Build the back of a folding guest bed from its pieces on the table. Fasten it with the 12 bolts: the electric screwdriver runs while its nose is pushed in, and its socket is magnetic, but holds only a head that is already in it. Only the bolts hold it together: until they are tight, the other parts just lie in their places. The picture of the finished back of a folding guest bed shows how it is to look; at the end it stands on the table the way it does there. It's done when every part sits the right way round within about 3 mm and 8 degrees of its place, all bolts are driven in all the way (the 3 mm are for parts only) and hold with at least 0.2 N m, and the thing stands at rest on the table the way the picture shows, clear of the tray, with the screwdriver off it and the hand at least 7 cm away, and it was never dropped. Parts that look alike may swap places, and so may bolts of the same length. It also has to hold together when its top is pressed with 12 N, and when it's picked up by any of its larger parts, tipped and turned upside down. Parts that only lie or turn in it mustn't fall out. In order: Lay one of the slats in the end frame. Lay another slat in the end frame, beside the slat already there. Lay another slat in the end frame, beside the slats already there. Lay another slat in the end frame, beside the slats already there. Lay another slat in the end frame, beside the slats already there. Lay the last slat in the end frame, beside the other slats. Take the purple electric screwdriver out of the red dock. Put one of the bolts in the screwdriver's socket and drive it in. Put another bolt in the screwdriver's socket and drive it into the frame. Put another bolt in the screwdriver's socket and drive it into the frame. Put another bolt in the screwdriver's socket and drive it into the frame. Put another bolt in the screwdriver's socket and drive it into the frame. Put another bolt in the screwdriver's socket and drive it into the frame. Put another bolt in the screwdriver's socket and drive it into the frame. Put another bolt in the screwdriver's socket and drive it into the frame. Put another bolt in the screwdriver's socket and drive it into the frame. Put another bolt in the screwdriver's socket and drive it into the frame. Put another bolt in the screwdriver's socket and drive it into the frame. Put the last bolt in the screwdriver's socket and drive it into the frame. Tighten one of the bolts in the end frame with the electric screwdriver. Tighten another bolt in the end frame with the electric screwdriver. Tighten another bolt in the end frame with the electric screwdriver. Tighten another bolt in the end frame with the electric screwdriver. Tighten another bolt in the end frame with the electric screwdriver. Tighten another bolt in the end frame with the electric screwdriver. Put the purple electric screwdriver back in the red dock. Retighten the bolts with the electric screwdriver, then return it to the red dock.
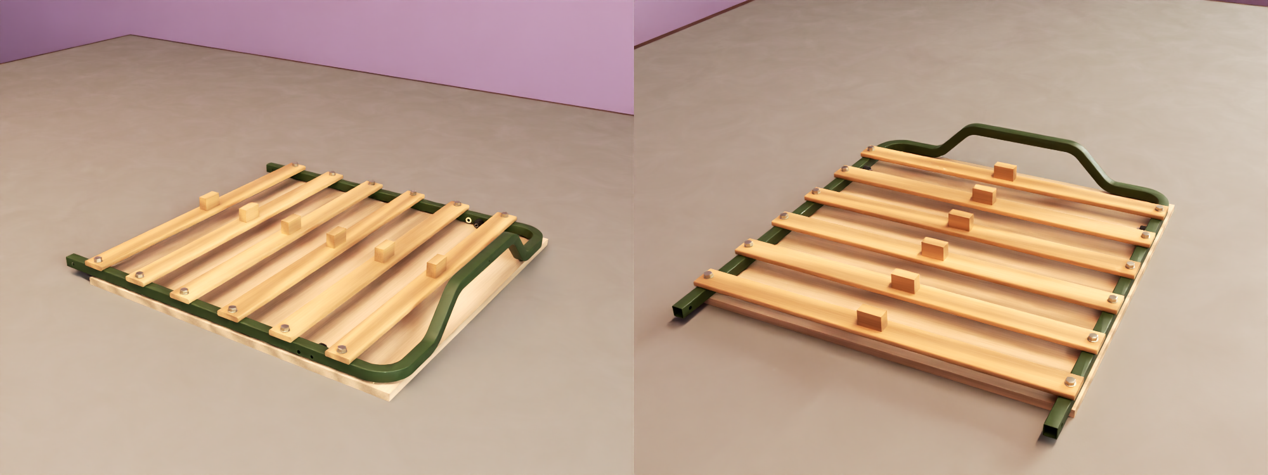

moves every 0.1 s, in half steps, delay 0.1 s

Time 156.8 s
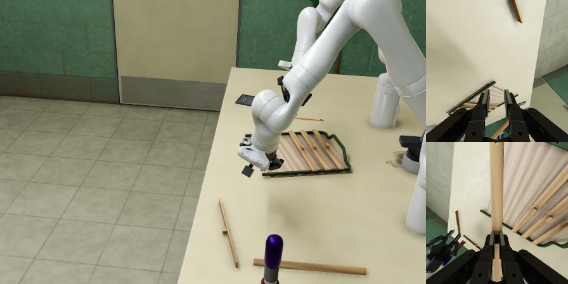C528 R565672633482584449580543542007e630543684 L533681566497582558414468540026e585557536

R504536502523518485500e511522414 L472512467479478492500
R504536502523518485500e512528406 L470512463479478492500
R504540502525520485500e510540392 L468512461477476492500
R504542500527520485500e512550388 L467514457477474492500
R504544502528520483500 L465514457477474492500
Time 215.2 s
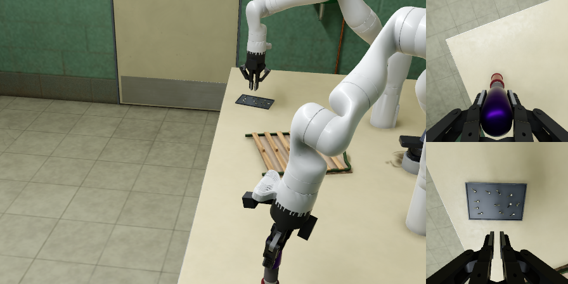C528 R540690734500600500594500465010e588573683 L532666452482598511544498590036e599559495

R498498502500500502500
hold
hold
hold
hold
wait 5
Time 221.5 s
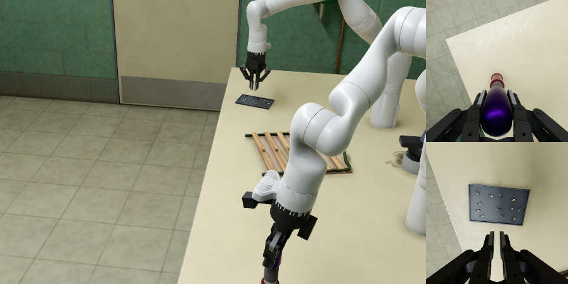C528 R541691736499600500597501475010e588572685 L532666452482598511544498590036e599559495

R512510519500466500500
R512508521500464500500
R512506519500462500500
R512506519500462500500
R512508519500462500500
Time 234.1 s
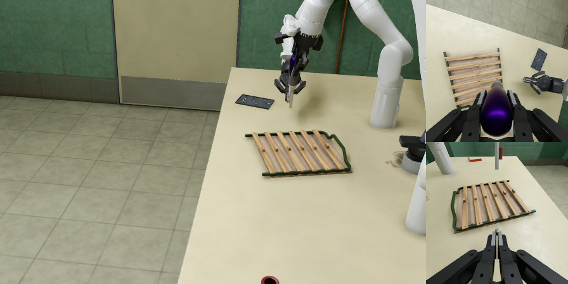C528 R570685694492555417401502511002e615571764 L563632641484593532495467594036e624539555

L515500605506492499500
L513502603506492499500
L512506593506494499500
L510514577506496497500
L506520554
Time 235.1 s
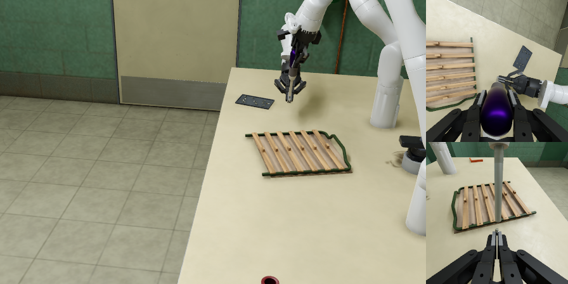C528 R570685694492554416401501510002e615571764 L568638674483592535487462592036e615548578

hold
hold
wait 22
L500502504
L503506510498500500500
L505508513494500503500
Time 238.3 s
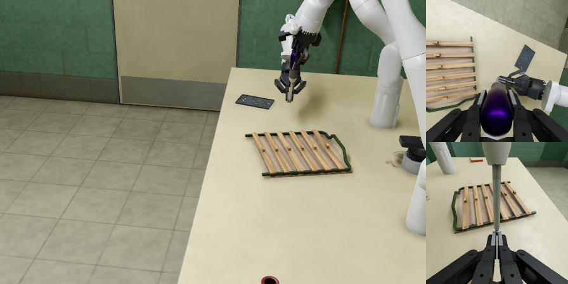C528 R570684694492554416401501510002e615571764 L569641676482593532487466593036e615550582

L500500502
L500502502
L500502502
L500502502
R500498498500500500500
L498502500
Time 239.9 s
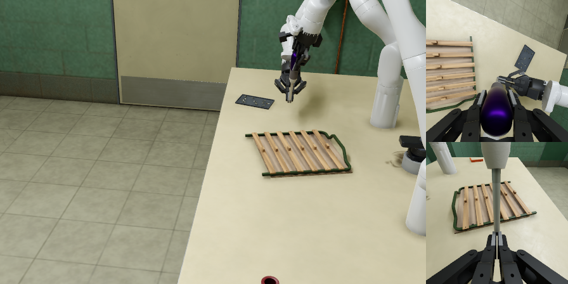C528 R571685694492555417401501510002e615571764 L569642677481593532487465593036e616550583

hold
L500498498
hold
L500498498
hold
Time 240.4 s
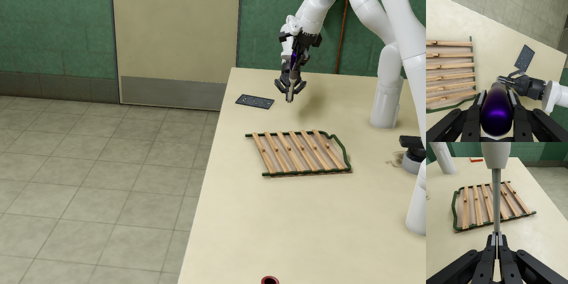C528 R570685694492555417401501510002e615571764 L569642677481593532488465593036e616550583

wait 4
L500500500
hold
L500500502
L500498504
L498498502
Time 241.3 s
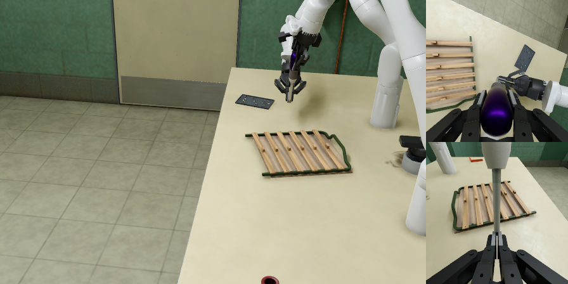C528 R570685694492555417401501510002e615571764 L569642677482593532488466593036e615551583

L498500500
L498500496
hold
L500502496
L502502498
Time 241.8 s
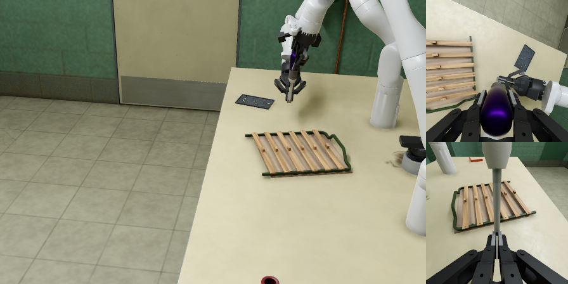C528 R570685694492555417401501510002e615571764 L569642677482593532488465593036e615551583

L504500500
L504500502
L504500504
L502500504
L500498504500500498500
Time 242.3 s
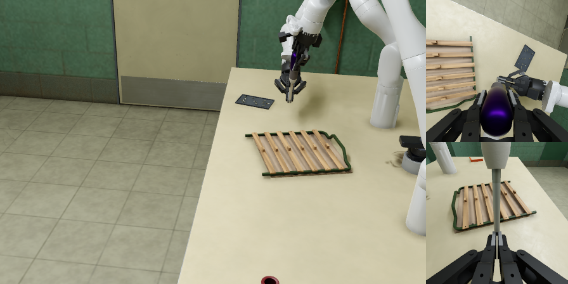C528 R570685694492555417401501510002e615571764 L569642677481593532487466593036e616550583

hold
L500500500
hold
L500500498
hold
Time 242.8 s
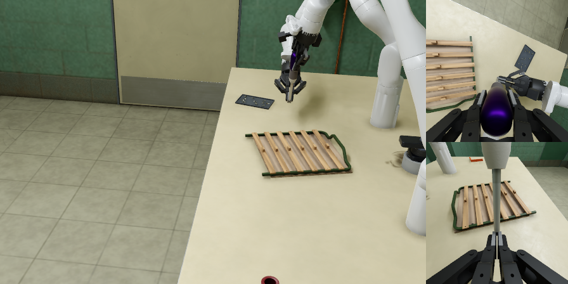C528 R570685694492555417401501510002e615571764 L569642677481593532487466593036e615551583

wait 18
R500500500500500500514
R500500500500500500509
hold
hold
hold
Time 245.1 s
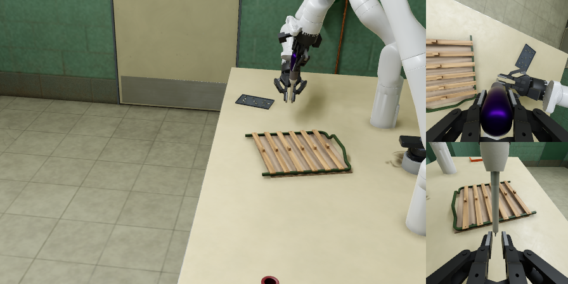C528 R570685694492555417401501510015e615571764 L569643677482593532487466593036e615551583

hold
hold
hold
hold
hold
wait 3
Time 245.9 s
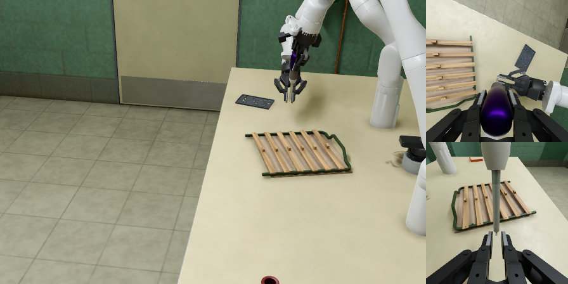C528 R570685694492555417401501510015e615571764 L569642677482593532487466593036e615551583

hold
hold
hold
hold
hold
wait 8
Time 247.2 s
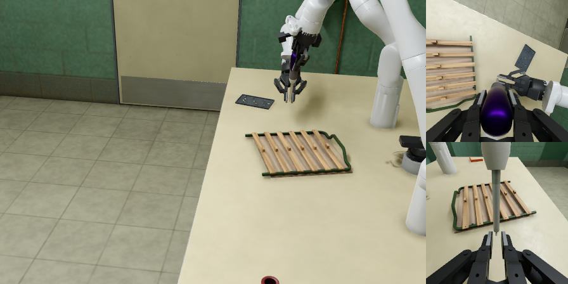C528 R570685694492555417401501510015e615571764 L569642677482593532487466593036e615551583

hold
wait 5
R500496504 L500492498
R502490514 L499480492
R499484530502498502494 L502470482
R497484543508496503500 L510470467498500500500
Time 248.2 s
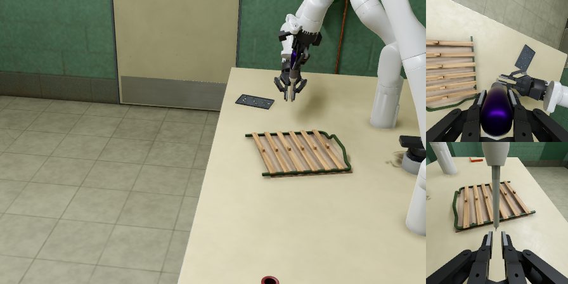C528 R571683696492555417401501510015e616570764 L569640676482593532487466593036e615550583

R489492547517492504500 L525484449494500501500
R481502544523486508500 L538502427490500501500
R474510541529482509500 L547516412486500502500
R472512543531482511500 L552520406484500502500
R472512543531482511500 L552516406486500500500
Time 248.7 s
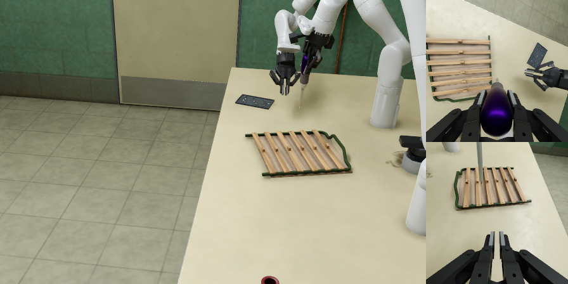C528 R567683707496567426400494501008e617565758 L576639661481595525487472595036e623544572

R471510545531482511500 L552516406486500500500
R472510543533482508500 L552520406484500500500
R473512547533484510500 L554522408484500502500
R473512545531482511500 L552520408484500502500
R475514545533482510500 L550518408486500500500
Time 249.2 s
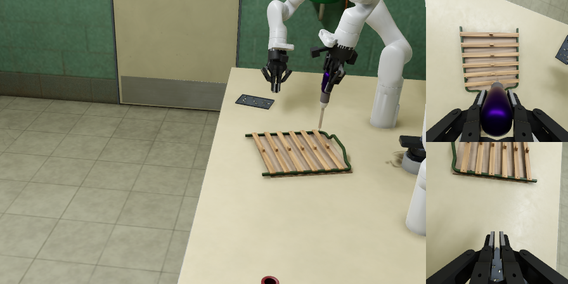C528 R560686719499585448403487482008e615560748 L591644636480597513488484598036e634537559

R472512543533482510500 L548516408486500500500
R472514543531482511500 L547518412486500500500
R471514545531484511500 L540522423486500502500
R470512541533484510500e485490453 L528532447490500501500
R470512541533482510500 L519540470
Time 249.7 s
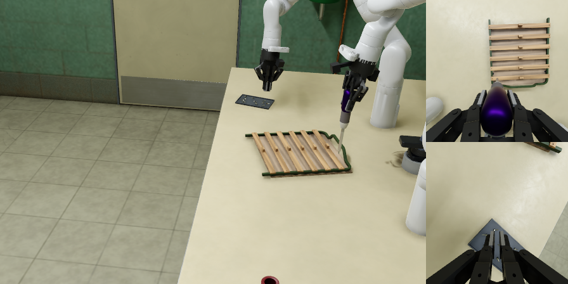C528 R552691732496596474409486462008e612558740 L603650612479598501488496599036e643535548

R472514543533482510500 L509538487
R473514545533482510500 L506528495
R472510543531482511500
R473508545531484511500
R475510545533484510500 L498496502500500500500
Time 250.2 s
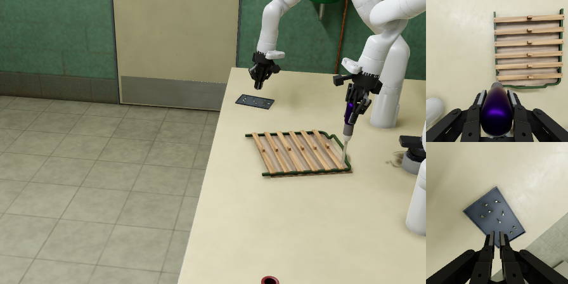C528 R544694746487599504419492442008e608557730 L606659608479598499488499599036e642535549

R476516537531484511500
R481526526523488508500
R490536515515492504500
R497536506
R500528502504500502500
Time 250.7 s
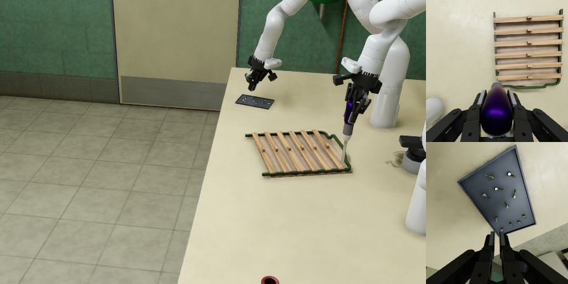C528 R539700754479595522426499433008e602559721 L606659608479598498488499599036e642535550

hold
hold
R500500504500500500500
hold
hold
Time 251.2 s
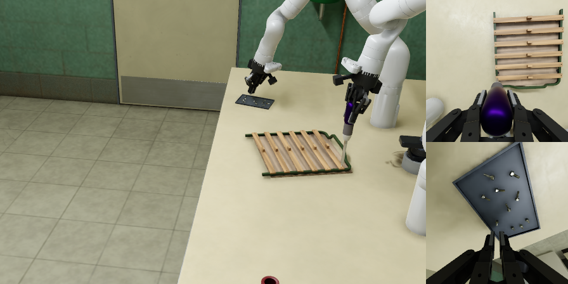C528 R538703754479595523426500433008e599561720 L606659608479598498488499599036e642535550

hold
hold
hold
hold
hold
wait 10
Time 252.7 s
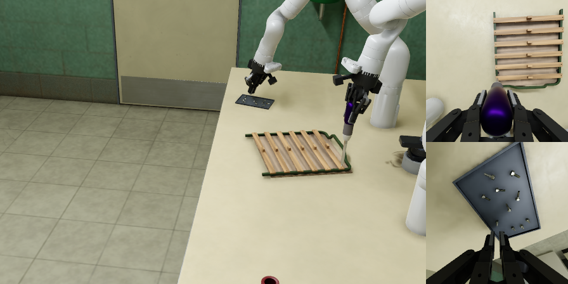C528 R539703754479595523426500433008e599561720 L606659608479598498488499599036e642535550

hold
hold
hold
hold
hold
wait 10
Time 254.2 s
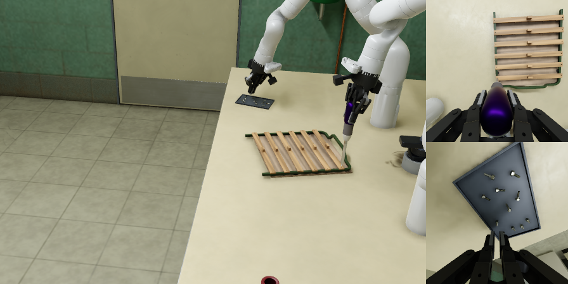C528 R539703754479595523426500433008e599561720 L606659608479598498488499599036e642535550

hold
hold
hold
hold
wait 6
R500508500 L502502500
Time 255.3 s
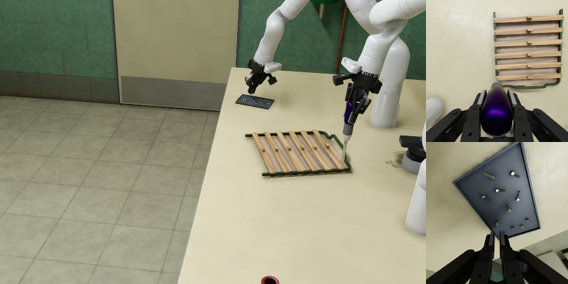C528 R539703754479595523426500433008e599561720 L606659608479598498488499599036e642535550

R500518500 L502504502
R502520500 L500504500
R502514500 L500502500
R500510500
R500510500 L500500500
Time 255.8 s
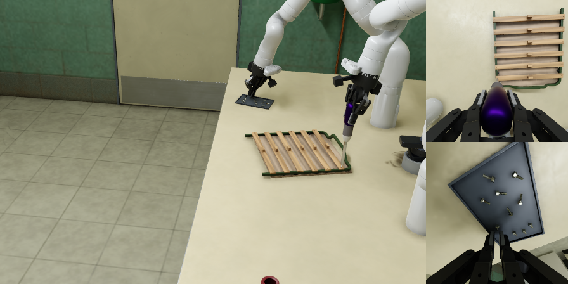C528 R539706754479595523426500433008e597563720 L606659608479598498488499599036e642535550

R500508500 L500500500
R500508498
L502500500
R500504498500500500495
hold
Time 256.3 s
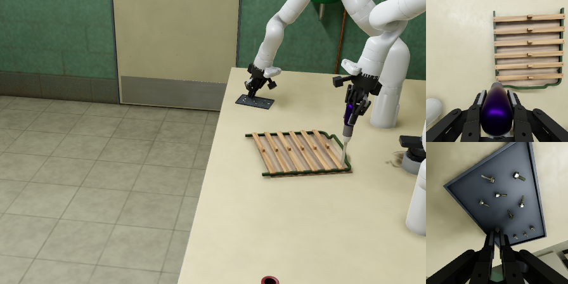C528 R539708754479595523426500433008e596564720 L606660608479598498488499599036e642535550

L498500502
L498500500
L498500496
L499500494
L502500496
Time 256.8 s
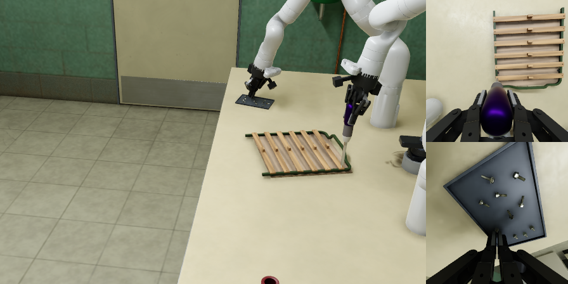C528 R539708754479595523426500433002e596564720 L606660608479598499488499599036e642535550

L504500500
L504500504
L500500504
L498500502
hold
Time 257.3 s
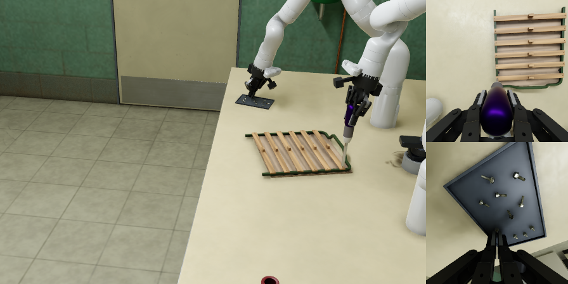C528 R539708754479595523426500433002e596564720 L606661608479598498488499599036e642535551

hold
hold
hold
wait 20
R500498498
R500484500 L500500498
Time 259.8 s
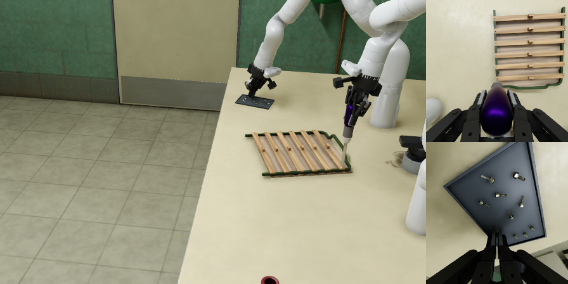C528 R539708754479595523426500433002e596564720 L606661608479598498488499599036e642535551

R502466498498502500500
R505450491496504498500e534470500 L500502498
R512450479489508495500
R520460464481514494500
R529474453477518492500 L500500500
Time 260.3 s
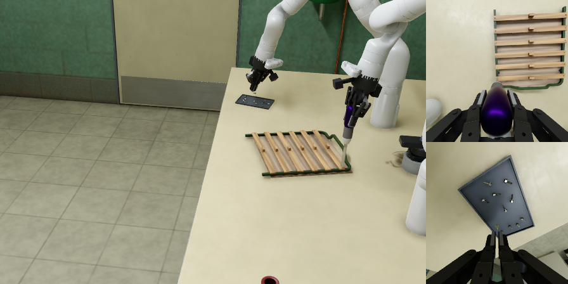C528 R541698751482596519423498436005e602558720 L606661607479598498488499599036e641535551

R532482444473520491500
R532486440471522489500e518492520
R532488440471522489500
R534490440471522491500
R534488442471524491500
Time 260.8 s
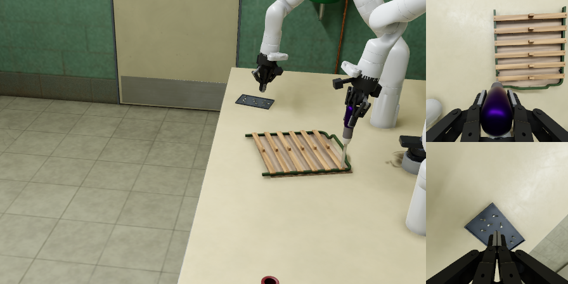C528 R548694737490600500413492452000e609555725 L606661607479598498488499599036e641535551

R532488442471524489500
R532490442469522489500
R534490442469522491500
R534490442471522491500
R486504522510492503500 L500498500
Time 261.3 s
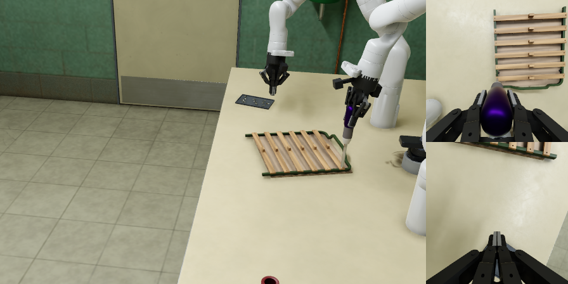C528 R557690721496597476404490474000e614553732 L606661607479598499488499599036e641535551

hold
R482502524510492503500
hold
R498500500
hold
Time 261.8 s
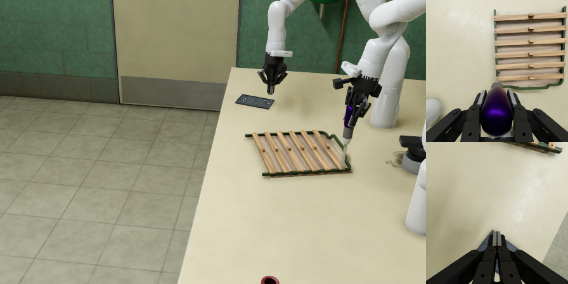C528 R555691724496598480405490470000e613554731 L606661607479598498488499599036e641535551

hold
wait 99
R500500502500500500510
R498500502500504500500 L500496500
R497500506500512498500 L500494500
R495502509502520498500
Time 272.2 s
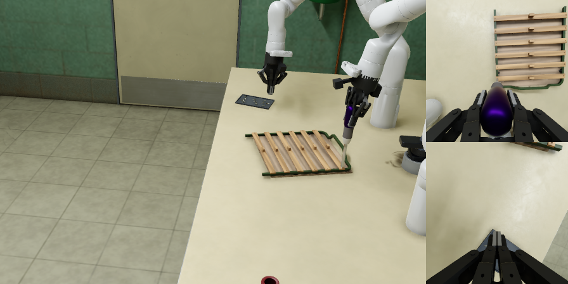C528 R555691724495598480404490472008e613554731 L606661607479598498488499599036e641535551

R495504513502528496500
R495504511502532496500 L500500500
R492504515504536496500 L500502500
R493502513504538496500
R494502515504538496500 L502502500
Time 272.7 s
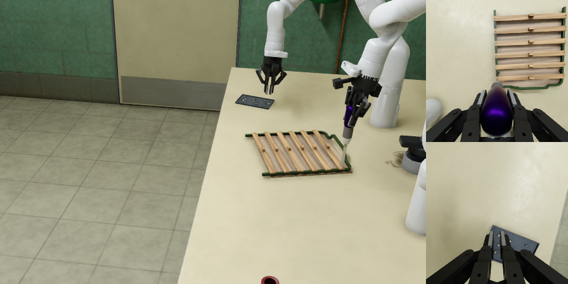C528 R553692728494599484400494501010e611554728 L606661607479598498488499599036e641535551

R494504515504538496500
R492506515504538496500
R490506515504538496500e483506476 L500500498
R490504515504536496500
R492504515504536496500
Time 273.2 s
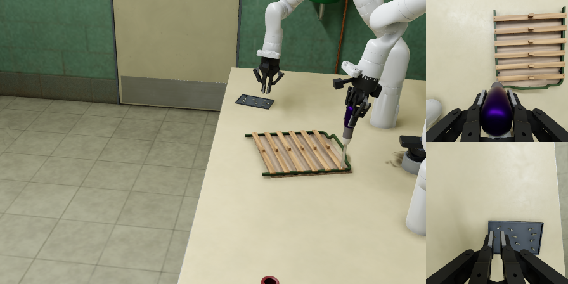C528 R551693732494599489407498535010e608555723 L606661607479598499488499599036e642535551

R492506515502538496500
R489506513502538496500
R492506517504538496500
R491504513504536496500
R492504515504536496500
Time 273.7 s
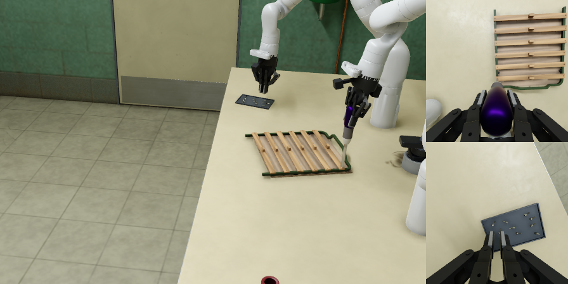C528 R549695737495600493425501566010e604557718 L606661607479598499488499599036e642535551

R489504513504538496500
R492504515503538494500
R492504515504538496500e477516474
R492504515504538496500
R493506513504536496500
